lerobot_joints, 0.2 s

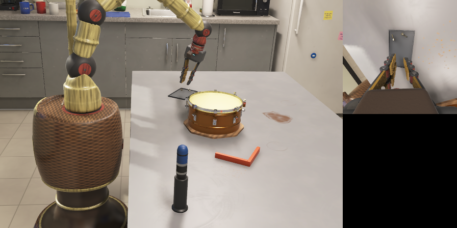R joints -22 15 30 83 15 62 -49, 520 264 89, -23 15 -96, 85 -45 -28, 22. Torso joints 64. Base. Camera 264 -1623 694, 9 92 -39, 100 -8 3
{"j1.pos": -21.6, "j2.pos": 14.6, "j3.pos": 30.2, "j4.pos": 83.2, "j5.pos": 14.8, "j6.pos": 62.4, "j7.pos": -48.5, "grip.pos": 17, "t1.pos": 63.6, "forward.pos": 0.0, "left.pos": 0.0, "turn_left.pos": 0.0}

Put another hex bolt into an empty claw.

{"j1.pos": -27.0, "j2.pos": 15.6, "j3.pos": 30.9, "j4.pos": 82.4, "j5.pos": 11.0, "j6.pos": 58.4, "j7.pos": -54.6, "grip.pos": 17, "t1.pos": 63.6, "forward.pos": 0.0, "left.pos": 0.0, "turn_left.pos": 0.0}
